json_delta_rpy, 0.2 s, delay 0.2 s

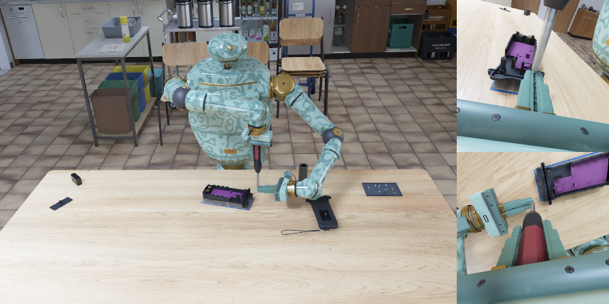R 434 127 215, -3 1 -100, -26 -96 0, 30. L 433 138 67, -26 -95 -17, -97 26 1, 1. Base. Camera 1936 128 1078, -87 -7 -48, -6 100 -4

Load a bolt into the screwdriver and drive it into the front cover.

{"right": {"position": {"x": 0.1, "y": 0.3, "z": -2.1}, "grip": 0.00}, "left": {"position": {"x": 0.6, "y": 0.3, "z": 0.3}, "grip": 0.00}}
